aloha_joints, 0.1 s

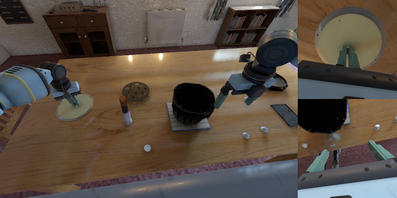R joints 135 69 -116 119 97 -85 47, 405 -349 263, -1 -1 -100, 0 -100 1, 110. L joints 95 33 -89 55 84 -78 -141, 619 323 99, 0 -1 -100, -29 96 -1, 8. Torso joints 465. Base. Camera 154 -9 620, 65 -8 -75, -12 -99 0
[1.662, 0.576, -1.551, 0.951, 1.474, -1.360, -2.466, 0.07, 2.363, 1.208, -2.024, 2.076, 1.700, -1.483, 0.824, 1.00, 0.465, 0.000, 0.000, 0.000]

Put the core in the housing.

[1.667, 0.579, -1.552, 0.961, 1.470, -1.366, -2.459, 0.00, 2.363, 1.210, -2.024, 2.077, 1.700, -1.483, 0.824, 1.00, 0.465, 0.000, 0.000, 0.000]
